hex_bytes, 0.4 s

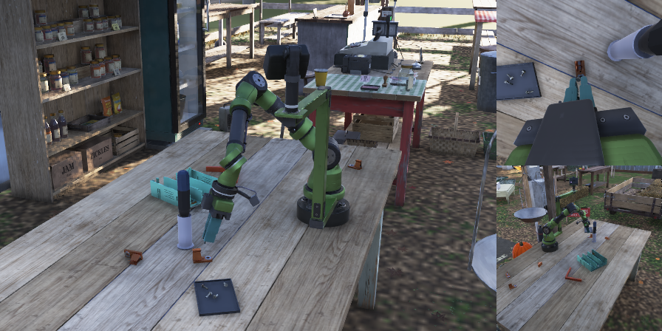R -101 697 1420, -30 95 -7, -25 -1 97, 8. Camera 771, 0 33 94, 100 -1 0

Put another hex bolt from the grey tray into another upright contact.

7BF81D8B07D78288A4FFF
